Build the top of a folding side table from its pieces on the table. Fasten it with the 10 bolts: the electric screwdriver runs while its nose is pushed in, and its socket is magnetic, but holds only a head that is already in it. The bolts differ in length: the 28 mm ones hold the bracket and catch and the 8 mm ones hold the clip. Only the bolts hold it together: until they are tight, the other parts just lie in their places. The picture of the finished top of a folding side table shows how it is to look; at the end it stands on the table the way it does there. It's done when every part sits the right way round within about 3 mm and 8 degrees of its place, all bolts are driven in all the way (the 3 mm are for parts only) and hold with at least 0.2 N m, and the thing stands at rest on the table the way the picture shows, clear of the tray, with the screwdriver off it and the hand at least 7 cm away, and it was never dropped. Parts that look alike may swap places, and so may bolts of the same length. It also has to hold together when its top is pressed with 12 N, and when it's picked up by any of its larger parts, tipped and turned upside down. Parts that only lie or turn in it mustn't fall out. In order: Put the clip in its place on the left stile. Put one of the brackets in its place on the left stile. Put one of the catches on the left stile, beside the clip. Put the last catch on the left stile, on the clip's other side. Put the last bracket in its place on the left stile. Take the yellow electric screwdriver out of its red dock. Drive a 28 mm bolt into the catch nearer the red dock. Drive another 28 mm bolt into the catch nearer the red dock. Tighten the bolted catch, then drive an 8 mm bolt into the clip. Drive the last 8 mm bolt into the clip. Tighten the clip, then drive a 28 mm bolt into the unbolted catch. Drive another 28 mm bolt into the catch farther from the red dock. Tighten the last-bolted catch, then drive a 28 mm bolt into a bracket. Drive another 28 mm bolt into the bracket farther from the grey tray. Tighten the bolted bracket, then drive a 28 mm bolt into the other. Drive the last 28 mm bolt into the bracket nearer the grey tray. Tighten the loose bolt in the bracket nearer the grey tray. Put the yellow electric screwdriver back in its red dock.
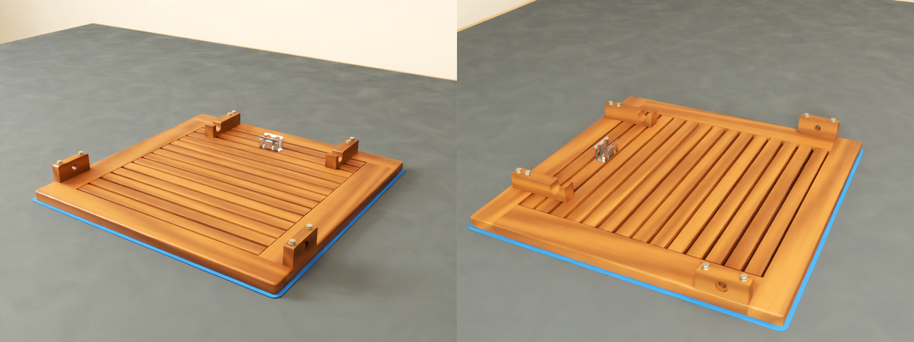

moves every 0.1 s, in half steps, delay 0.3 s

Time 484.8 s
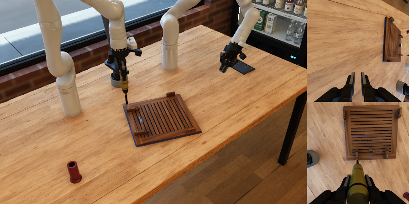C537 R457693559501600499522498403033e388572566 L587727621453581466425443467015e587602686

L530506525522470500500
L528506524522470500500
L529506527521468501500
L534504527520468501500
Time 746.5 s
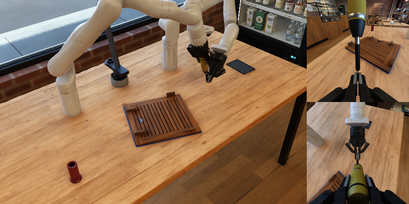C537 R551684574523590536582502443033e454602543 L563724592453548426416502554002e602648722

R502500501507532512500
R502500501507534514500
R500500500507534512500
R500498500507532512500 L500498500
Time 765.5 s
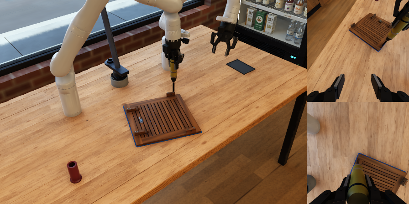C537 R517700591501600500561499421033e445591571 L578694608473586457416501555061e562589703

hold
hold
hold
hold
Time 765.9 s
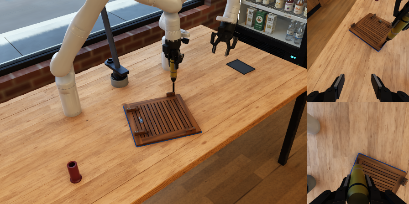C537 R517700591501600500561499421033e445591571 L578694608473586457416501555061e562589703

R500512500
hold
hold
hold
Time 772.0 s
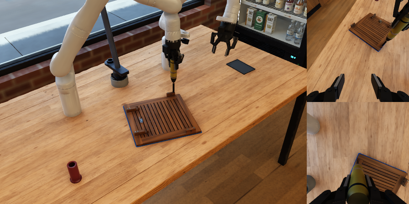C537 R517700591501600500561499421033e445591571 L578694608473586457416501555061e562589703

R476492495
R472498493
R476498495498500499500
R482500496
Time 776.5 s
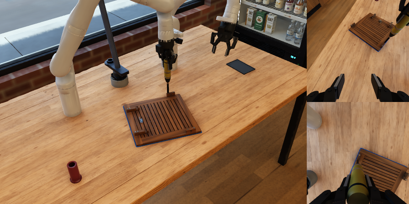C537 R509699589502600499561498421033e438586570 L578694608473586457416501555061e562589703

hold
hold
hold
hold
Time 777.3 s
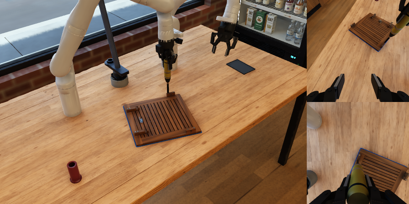C537 R509699589502600499561498421033e438586570 L578694608473586457416501555061e562589703

hold
hold
hold
hold
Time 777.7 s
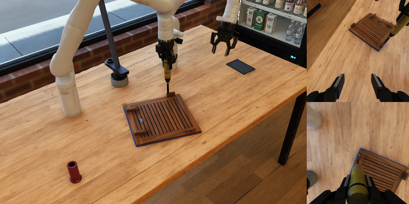C537 R509699589502600499561498421033e438586570 L578694608473586457416501555061e562589703

hold
R498500499
R500498500
R500496500
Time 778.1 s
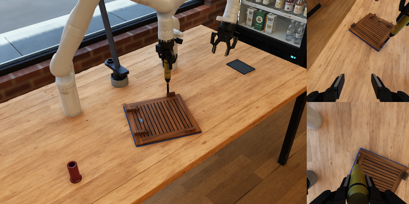C537 R509699589502600499561498421033e438586570 L578694608473586457416501555061e562589703

R502494501
hold
R501496503
R501500503
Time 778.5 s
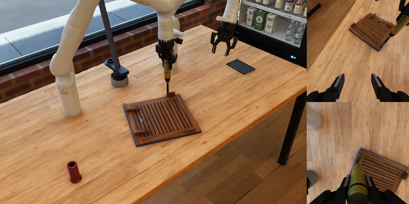C537 R509699589502600499561498421033e439587570 L578694608473586457416501555061e562589703

R500504500
R500504500
R500504500
hold
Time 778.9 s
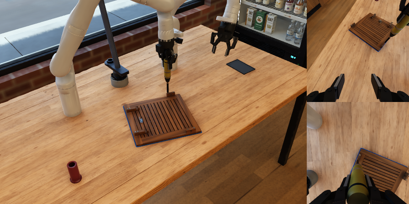C537 R509698589502600499561499421033e439587570 L578694608473586457416501555061e562589703

hold
hold
R498504499
hold
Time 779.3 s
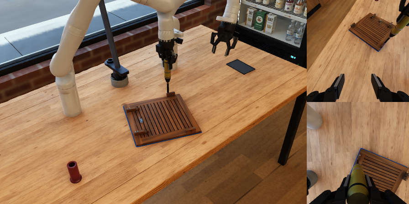C537 R509699589501600499561498421033e439587570 L578694608473586457416501555061e562589703

hold
hold
hold
hold
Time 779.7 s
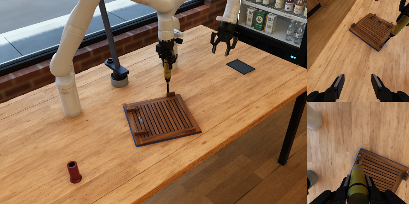C537 R509699589502600499561498421033e439587570 L578694608473586457416501555061e562589703

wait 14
R500500500
R500496500
R499494502
hold
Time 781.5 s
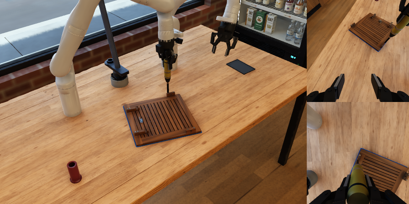C537 R509699589502600499561498421033e439587570 L578694608473586457416501555061e562589703

R500494500
hold
R499500497
R498504499
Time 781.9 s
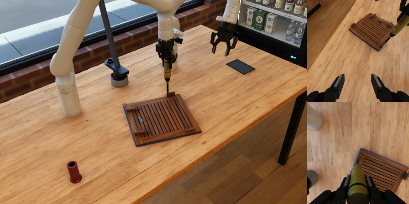C537 R509698590501600499561499421033e438587570 L578694608473586457416501555061e562589703

R498504499
R500502500
hold
hold
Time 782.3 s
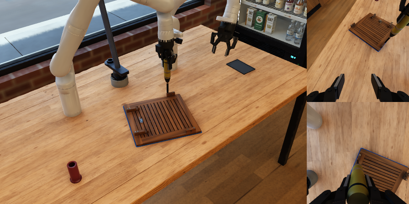C537 R509699589502600499561498421033e438586570 L578694608473586457416501555061e562589703

hold
hold
hold
hold
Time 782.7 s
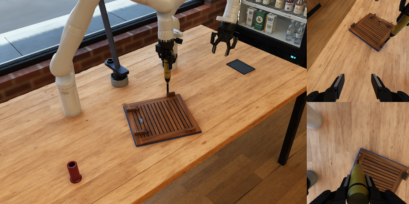C537 R509699589502600499561498421033e438586570 L578694608473586457416501555061e562589703

hold
hold
hold
hold
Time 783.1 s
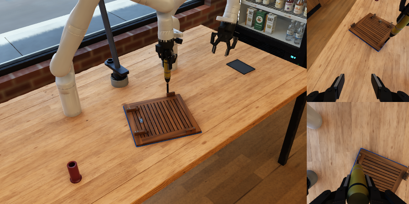C537 R509699589502600499561498421033e438586570 L578694608473586457416501555061e562589703

hold
hold
hold
hold
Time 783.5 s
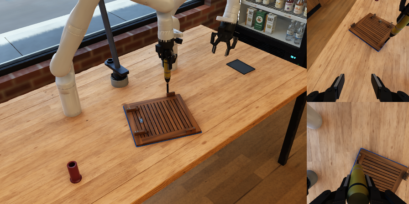C537 R509699589502600499561498421033e438586570 L578694608473586457416501555061e562589703

hold
hold
hold
hold
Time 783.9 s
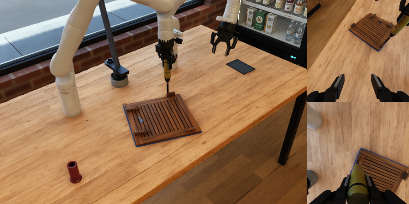C537 R509699589502600499561498421033e438586570 L578694608473586457416501555061e562589703

hold
hold
hold
hold
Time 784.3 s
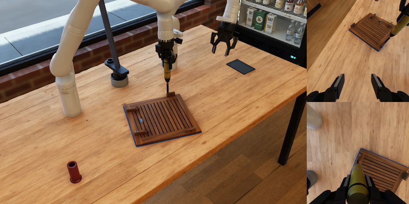C537 R509699589502600499561498421033e438586570 L578694608473586457416501555061e562589703

R500504500
R500506500
R500510500
R500512500
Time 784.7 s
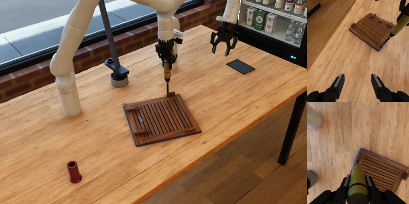C537 R509699589502600499561498421033e438586570 L578694608473586457416501555061e562589703

R500514500
R498514499
hold
R500508500
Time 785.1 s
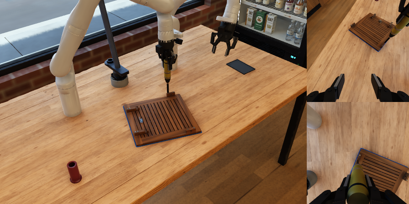C537 R509699589502600499561498421033e439587570 L578694608473586457416501555061e562589703

hold
R500510500
hold
R500510500
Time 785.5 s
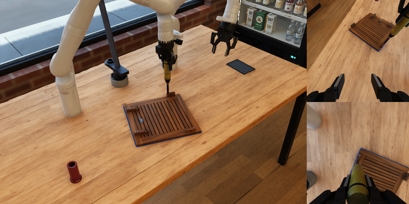C537 R509700589502600499561498421033e439587570 L578694608473586457416501555061e562589703

R500510500
hold
R500510500
hold
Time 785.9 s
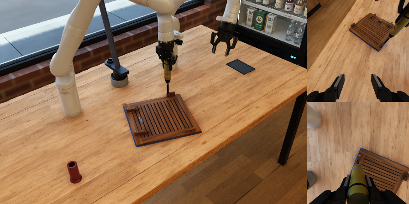C537 R509700589502600499561498421033e439587570 L578694608473586457416501555061e562589703

R500510500
hold
hold
R500510500
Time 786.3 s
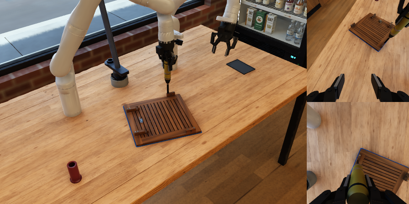C537 R509701589502600499561498421033e439587570 L578694608473586457416501555061e562589703

hold
R498510499
hold
hold
